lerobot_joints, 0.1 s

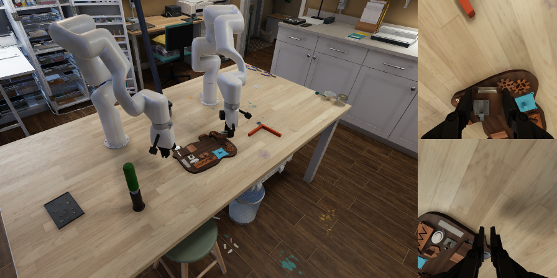R joints 30 -13 -12 159 -7 32 83, 369 -226 81, 3 -1 -100, -85 -52 -3, 10. L joints 28 7 0 136 0 37 89, 439 122 77, 0 0 -100, 87 -50 0, 50. Camera 1099 -631 826, -57 53 -63, 66 75 2
{"right_j1.pos": 30.5, "right_j2.pos": -13.1, "right_j3.pos": -12.3, "right_j4.pos": 158.7, "right_j5.pos": -6.9, "right_j6.pos": 32.4, "right_j7.pos": 83.1, "right_grip.pos": 11, "left_j1.pos": 28.3, "left_j2.pos": 7.3, "left_j3.pos": 0.4, "left_j4.pos": 135.9, "left_j5.pos": 0.1, "left_j6.pos": 36.7, "left_j7.pos": 88.6, "left_grip.pos": 56}

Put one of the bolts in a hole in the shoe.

{"right_j1.pos": 24.6, "right_j2.pos": -12.9, "right_j3.pos": -16.4, "right_j4.pos": 158.7, "right_j5.pos": -9.2, "right_j6.pos": 32.3, "right_j7.pos": 81.0, "right_grip.pos": 11, "left_j1.pos": 33.2, "left_j2.pos": 8.7, "left_j3.pos": 2.7, "left_j4.pos": 133.9, "left_j5.pos": -0.1, "left_j6.pos": 37.2, "left_j7.pos": 104.9, "left_grip.pos": 43}
